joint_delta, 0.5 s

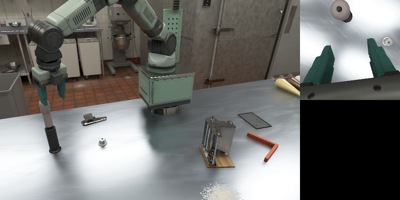R joints 55 45 -8 75 -9 61 -89, 250 -556 267, -21 -10 -97, -55 84 3, 56. Camera 975 -466 579, -84 32 -44, 35 94 1

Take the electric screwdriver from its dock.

R590519521445549517442500
